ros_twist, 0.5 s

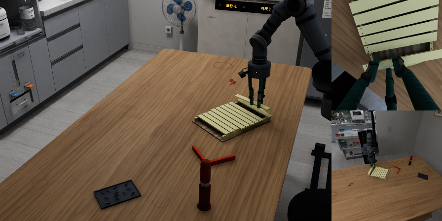R 433 34 81, -6 4 -100, 100 -4 -6, 35. Base. Camera 183 1660 945, 35 -80 -49, -92 -39 -2

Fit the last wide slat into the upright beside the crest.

twist: {linear: {x: 0.006, y: 0.012, z: -0.025}, angular: {x: 0.00, y: 0.00, z: 0.00}}
gripper: {position: 0.031}
cmd_vel: {linear: {x: 0.000, y: 0.000}, angular: {z: 0.000}}
